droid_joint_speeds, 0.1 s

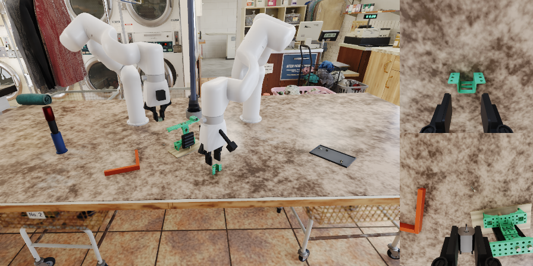R joints 110 -40 -70 136 -40 69 33, 380 -135 171, -3 -3 -100, -52 86 -1, 19. L joints -9 34 40 108 -29 48 86, 550 88 62, 0 0 -100, 65 -76 0, 36. Camera 1271 55 525, -89 -2 -45, 0 100 -3

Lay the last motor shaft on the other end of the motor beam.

[0.76, 0.26, -0.53, -0.42, 0.18, -0.10, -0.32, 1.00, 0.00, 0.00, 0.00, 0.00, 0.00, 0.00, 0.00, 0.60]
